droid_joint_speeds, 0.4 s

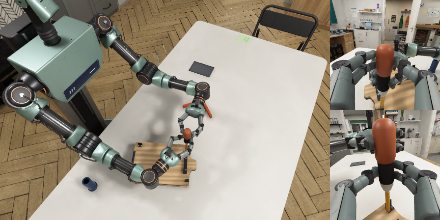R joints 38 -4 52 88 -77 0, 653 25 202, 19 98 2, 98 -19 -1, 22, tips 0 -18 144, 12 21 146, -12 21 146. L joints 40 3 59 91 -83 9, 654 36 253, 16 -99 0, -99 -16 0, 27, tips 0 22 145, 12 -22 146, -12 -23 146. Torso joints 671. Base. Camera 831 -374 1088, -32 46 -83, 86 51 -5

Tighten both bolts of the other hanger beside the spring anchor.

[-0.01, 0.00, 0.05, -0.01, 0.00, 0.04, 0.94, 0.000, 0.000, 0.000, 0.000, 0.000, 0.000, 0.000, 0.000, 0.000, 0.00, 0.00, 0.04, 0.00, 0.00, 0.04, 0.90, 0.000, 0.000, 0.000, 0.000, 0.000, 0.000, 0.000, 0.000, 0.000, 0.000, 0.000, 0.000, 0.000]
